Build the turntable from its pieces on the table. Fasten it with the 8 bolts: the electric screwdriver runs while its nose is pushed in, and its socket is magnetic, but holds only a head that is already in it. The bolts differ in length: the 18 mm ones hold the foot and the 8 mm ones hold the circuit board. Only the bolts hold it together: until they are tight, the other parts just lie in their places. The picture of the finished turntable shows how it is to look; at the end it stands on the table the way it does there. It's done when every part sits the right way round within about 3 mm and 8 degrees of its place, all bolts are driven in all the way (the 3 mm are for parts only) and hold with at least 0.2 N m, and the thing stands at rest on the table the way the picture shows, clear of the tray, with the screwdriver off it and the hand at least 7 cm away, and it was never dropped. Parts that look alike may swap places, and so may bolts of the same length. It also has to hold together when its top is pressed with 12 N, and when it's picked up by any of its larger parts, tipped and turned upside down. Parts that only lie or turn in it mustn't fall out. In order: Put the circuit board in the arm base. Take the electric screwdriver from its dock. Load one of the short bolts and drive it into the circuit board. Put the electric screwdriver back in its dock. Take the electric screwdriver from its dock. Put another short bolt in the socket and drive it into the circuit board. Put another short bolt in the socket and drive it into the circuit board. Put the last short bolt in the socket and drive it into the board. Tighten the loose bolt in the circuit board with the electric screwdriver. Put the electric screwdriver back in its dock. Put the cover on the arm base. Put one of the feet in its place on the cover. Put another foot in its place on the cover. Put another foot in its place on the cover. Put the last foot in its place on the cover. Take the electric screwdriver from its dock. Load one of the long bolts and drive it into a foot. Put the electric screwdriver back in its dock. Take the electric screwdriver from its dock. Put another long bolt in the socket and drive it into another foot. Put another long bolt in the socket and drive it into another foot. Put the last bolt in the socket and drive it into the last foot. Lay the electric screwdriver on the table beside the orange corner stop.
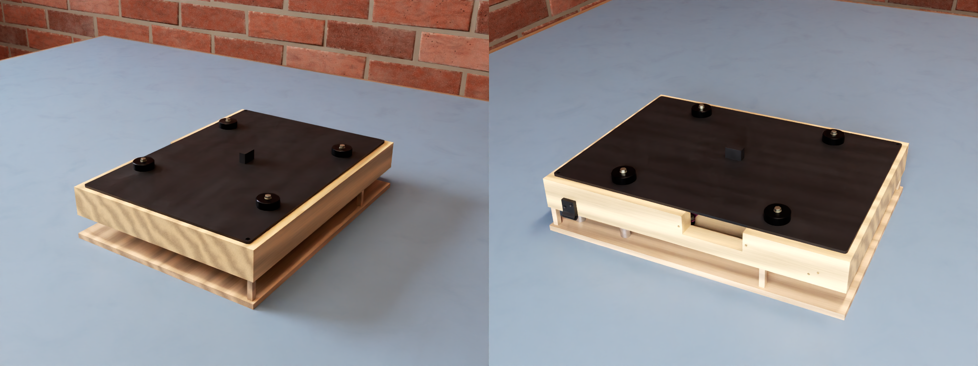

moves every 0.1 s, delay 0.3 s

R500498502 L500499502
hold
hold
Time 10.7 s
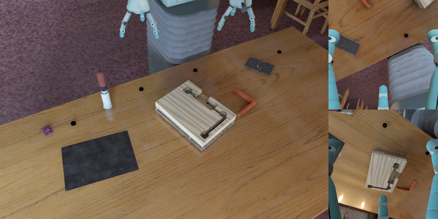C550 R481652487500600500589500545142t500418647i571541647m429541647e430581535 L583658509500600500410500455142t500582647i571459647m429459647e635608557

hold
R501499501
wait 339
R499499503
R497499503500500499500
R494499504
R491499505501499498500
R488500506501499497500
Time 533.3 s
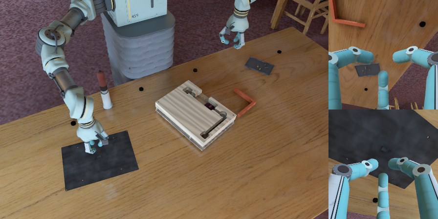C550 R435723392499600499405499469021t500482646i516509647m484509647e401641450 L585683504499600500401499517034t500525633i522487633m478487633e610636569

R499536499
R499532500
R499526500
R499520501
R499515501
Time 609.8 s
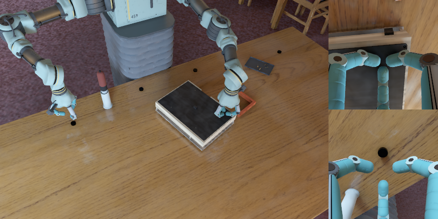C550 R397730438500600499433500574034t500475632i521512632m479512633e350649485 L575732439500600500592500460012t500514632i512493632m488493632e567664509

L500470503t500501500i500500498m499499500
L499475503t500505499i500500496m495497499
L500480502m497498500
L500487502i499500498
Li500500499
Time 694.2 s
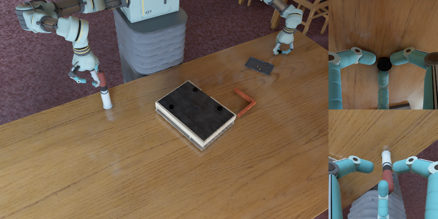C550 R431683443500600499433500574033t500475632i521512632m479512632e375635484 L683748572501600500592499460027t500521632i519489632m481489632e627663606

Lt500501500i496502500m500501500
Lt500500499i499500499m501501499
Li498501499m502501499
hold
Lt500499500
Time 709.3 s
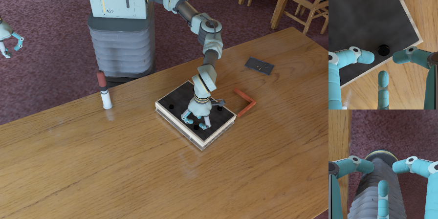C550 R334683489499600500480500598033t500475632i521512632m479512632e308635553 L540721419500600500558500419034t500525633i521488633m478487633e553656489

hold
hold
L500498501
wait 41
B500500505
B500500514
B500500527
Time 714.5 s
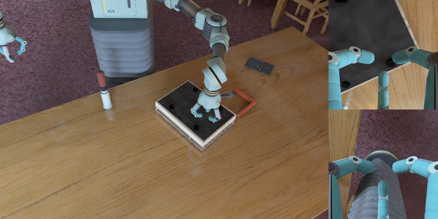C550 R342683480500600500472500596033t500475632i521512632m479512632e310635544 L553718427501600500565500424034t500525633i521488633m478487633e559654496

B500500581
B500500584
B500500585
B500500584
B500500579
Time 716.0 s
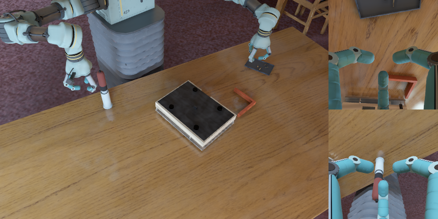C550 R426683434500600499419500559033t500475632i521512632m479512632e363635464 L626718521500600500598500479034t500525633i521488633m478487633e588654582

B516546499
B519556500
B521562500
B523565500
B522564499
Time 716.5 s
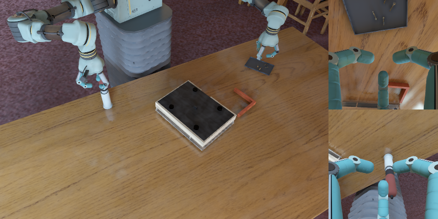C550 R440683439500600499419500559033t500475632i521512632m479512632e376635468 L640718526500600500598500479034t500525633i521488633m478487633e600654585

B521560500
B518553500
B515543500
B511531500
B506518500
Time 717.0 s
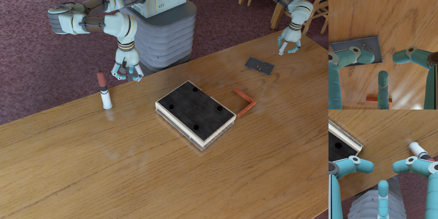C550 R472683450500600499419500559033t500475632i521512632m479512632e406635479 L672719537500600500598500479034t500525633i521488633m478487633e631654596

hold
hold
hold
hold
hold
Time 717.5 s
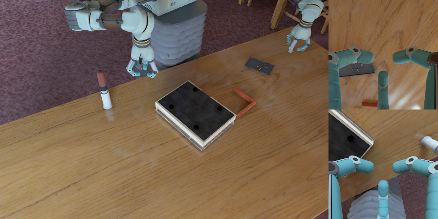C550 R483683454499600499419500559033t500475632i521512632m479512632e420635484 L683718540500600500598500479034t500525633i521488633m478487633e645654601

hold
hold
hold
hold
hold
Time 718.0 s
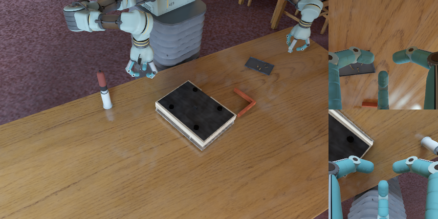C550 R483683454500600499419500559033t500475632i521512632m479512632e420635483 L683718540500600500598500479034t500525633i521488633m478487633e645654601

hold
hold
hold
hold
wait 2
Rt500498502i502501502m498501502
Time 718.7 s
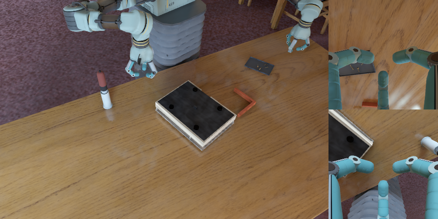C550 R483683454500600499419500559033t500475632i521512632m479512632e420635484 L682718540500600500598500479034t500525633i521488633m478487633e645654601

Rt500488510i511506510m489506510
Rt500471515i529516516m471517516
Rt500453512i538522513m462522513
Rt500457505i535520506m465520506
Ri524514499m476514499
Rt500487498i513508498m486508498
hold
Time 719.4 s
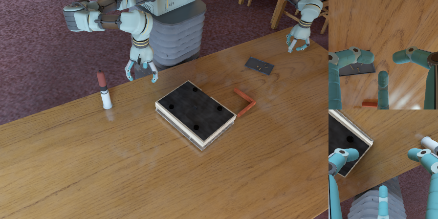C550 R483683454500600499419500559105t500438649i552530649m448530649e420635484 L682718540500600500598500479034t500525633i521488633m478487633e645654601

Ri503502499
hold
hold
Lt500497500i499501500m502501500
R499492501 L496501501500501500500t500497499i498501499m503502499
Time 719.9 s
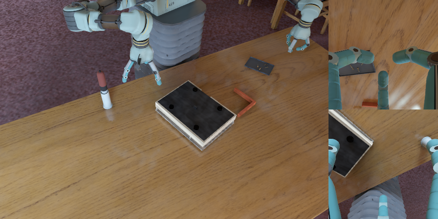C550 R483683454500600499419500559142t500418647i571541647m428541647e420635484 L682718540500600500598500479034t500525633i521488633m478487633e645654601

R499483502t500502500i499499500m502499500 L490503500500503500500t500494497i493504496m507504496
R492475503t500510500i491495500m509495500 L483507498500505500500t500490495i487507492m512507492
R482472506t500512500i490494500m510494500 L477509497500507500500t500487493i483510488m517510488
R467480510t500511500i491495500m509495500 L471512496500509500500t500489494i486508490m514508490
R453492514t500508499i491495499m509495499 L466514495500511500500t500489495i487507492m513507492
R442502517t500506500i491495500m509495500 L463516494500512500500t500491497i489505496m511505495
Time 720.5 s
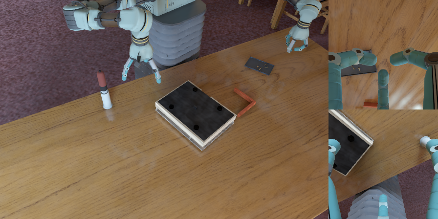C550 R482680454500600499419500559142t500421647i568540647m432540647e420634484 L680719540500600500597500477020t500518630i515491629m485491629e645655602

R436507518t500505500i491495500m509495500 L462517493500513500500t500491497i488506495m512506494
R438509517t500506500i490494500m510494500 L464516494500512500500t500491497i488507493m512507492
R442510517t500507500i490494500m510494500 L467514494500511500500t500492497i489506493m511506493
R449509515t500508500i490494500m510494500 L472513496500509500500t500505505i505497505m495497505
R453507514t500508500i490494500m510494500 L475511497499508501500t500505504
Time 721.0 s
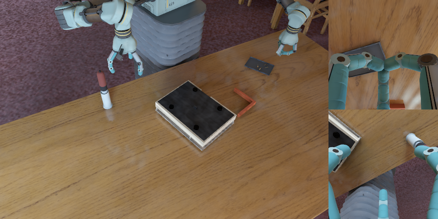C550 R464676459500600499419501559109t500435647i553531647m447531647e408640493 L667725537501600501593500463000t500508627i506497627m494497627e645658605

R459505511t500508500i490494500m510494500e482512525 L479510498499507501500
R465503510t500508500i490494500m510494500 L482508499499506501500
R472501508t500508500i491495500m510495500 L486506499500505500500i501499501
R479501506t500511500i495497500m505497500 L489505499500504500500
R487500504t500512500i496498500m504498500 L493503500
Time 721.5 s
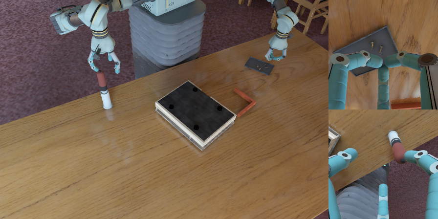C550 R443680464500600499419501559079t500447647i539522647m461522647e397653505 L655731535501600500587500451007t500512632i510495632m490495632e645662605

Rt500512500
R498498502t500504499i491495498m508495498
Rt500511497i483490494m517490494
Rt500502500i501500500m499500500
L500499501
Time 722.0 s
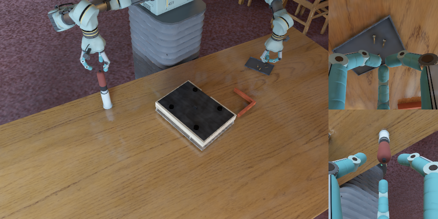C550 R435681466500600500419500559055t500462647i530517647m470518647e393654511 L651733534501600500584500446009t500512632i511494632m489494632e645663604

hold
hold
Rt500499500
hold
hold
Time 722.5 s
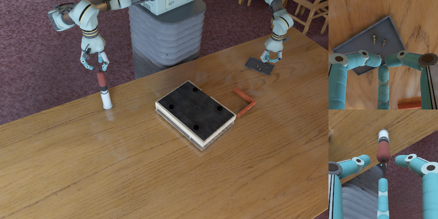C550 R435681466500600500419500559049t500467646i528516646m472516646e393654511 L651733534501600500584500446009t500512632i511494632m489494632e645663604

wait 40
R500499502t500497500i502502500m498502500
R501505504i503502500m497502500
R502514507499500501500m498501500
R502525508t500498500i502501500m498501500e497511508
R502534507
R502538504e495508511
R502540502
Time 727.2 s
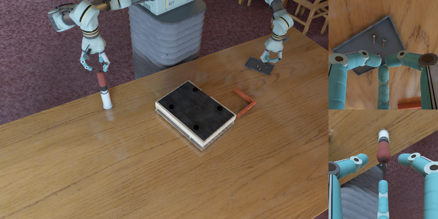C550 R435683466499600499419500559057t500463647i532518647m468518647e393655512 L651733534501600500584500446009t500512632i511494632m489494632e645663604

R501539501e495501509
R500538501
R500535502
R500531502
R500525501
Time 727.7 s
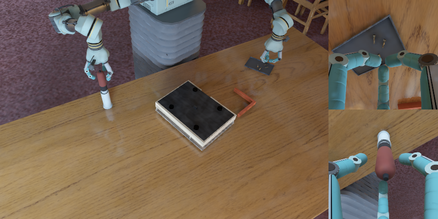C550 R436698468498600499419499559059t500462647i533519647m467519647e391659516 L651733534501600500584500446009t500512632i511494632m489494632e645663604

R500519501
R500512501
hold
hold
hold
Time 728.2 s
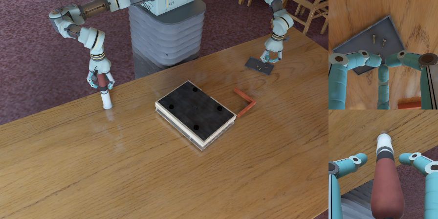C550 R435711467499600499419499559059t500462647i533519647m467519647e389661519 L651733534501600500584500446009t500512632i511494632m489494632e645663604

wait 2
Rt500502500i498499500m503499500
Rt500511500i490494500m510494500
Rt500512500i489494500m511494500
Rt500512500i489494500m511494500
Rt500512500i495497500m511494500
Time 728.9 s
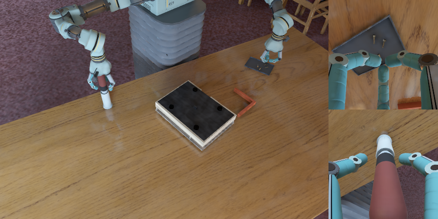C550 R436713468499600499419500559057t500463647i532518647m468518647e389661519 L651733534500600500584500446009t500512632i511494632m489494632e645663604

Rt500501499i496497498m503498498
Rt500506496i486491493m510494494
Rt500515491i473484485m520488486
Rt500524486i465479476m528484479
Rm524486482
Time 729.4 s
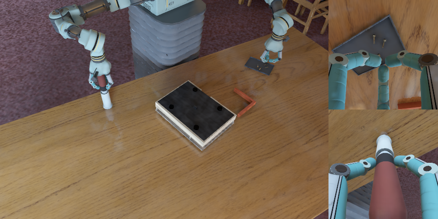C550 R435712467499600499419500559032t500477646i525514647m482510646e389661519 L651733534501600500584500446009t500512632i511494632m489494632e645663604

Rt500521488m523487483
Rm523488484
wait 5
Rt500521489i467478477
Ri467478476
hold
hold
Rm523489484
hold
hold
hold
hold
Ri467478476
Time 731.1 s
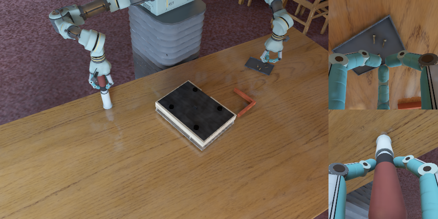C550 R435713467498600499419499559025t500480644i523514646m487508643e389661519 L651733534501600500584500446009t500512632i511494632m489494632e645663604

hold
hold
Ri467477476
hold
hold
hold
hold
Rm523489484
Ri467477475
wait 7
Rm523490484
hold
hold
hold
Ri467476475
hold
Rt501520489
Rm522490485
hold
Ri466477474
hold
hold
hold
Rt501520489i466476474
Rt501520489
Rt501520489
Rt501520489i467476474
Rt501520489
hold
Rt501520489
Rt501520489m522490486
Rt501520489
Rt501520489
Rt501520489
Rt501520489m521490486
Rt501520489
Rt501520489
Rt501520490
R501490501t501520490
R501480502t501520489 L500501501500499500500
R501466501t501521489i465476472 L500502501
R501454502t501521489 L500503502500498500500
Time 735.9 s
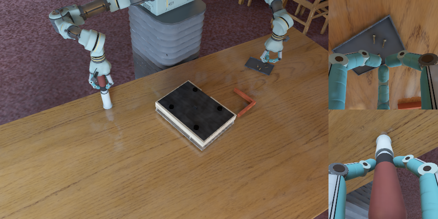C550 R435713467498600499420499559025t500479644i523513646m487508643e389661519 L651733534501600500584500446009t500512632i511494632m489494632e645663604

R501448502t501521489 L500502502500498500500
R501446502t501521489i466477473 L500502501500497500500
R507446504500499500500t501521489 L500503501
R514447505500498500500t501521489i465477473 L500504501500497500500
R530455509500494500500t501521489m520490487 L501505501500497500500
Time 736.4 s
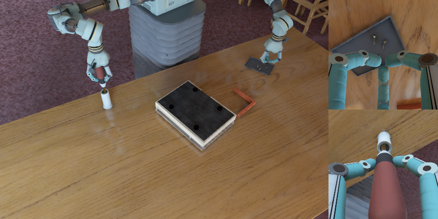C550 R436699468499600499419500559025t500479644i523512646m487508643e389657518 L651734534500600501585500448009t500512632i511494632m489494632e644663604

R547467513500490500500t501521489 L501505501499496500500
R560478517500487501500t501521489i465477472 L501505501499496500500
R566484519500486501500t501521489 L500505502
R568485520501486500500t501521489 L500505502500497500500
R568486520501486500500t501521489m520491487 L500505501500497500500
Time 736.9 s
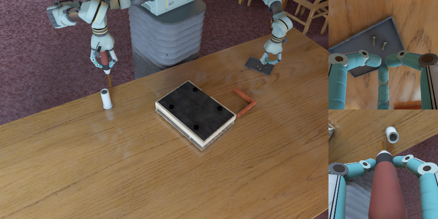C550 R445681470499600498415500553025t500479644i523512646m487507643e393649511 L651736534500600500588500452009t500512632i511494632m489494632e644665603

R568486520501486499500t501521489 L500504501500496500500
R567487518500486500500t501521489e551478456 L500504501500496500500
R568488518500486499500t501521489 L500504501500497500500
R569487518500485499500t501521489 L499504501500497500500
R569486519500485499500t501521489 L499503501500497500500
